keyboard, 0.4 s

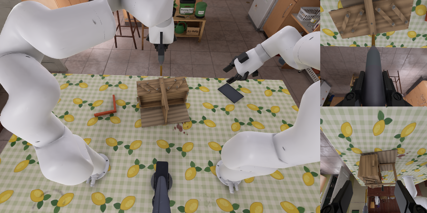R 353 542 556, -57 82 2, -3 0 -100, 75. L 5 415 613, 0 95 33, -100 0 1, 31. Camera 796, 0 83 55, 100 0 0

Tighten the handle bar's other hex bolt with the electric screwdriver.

L> f12 x30
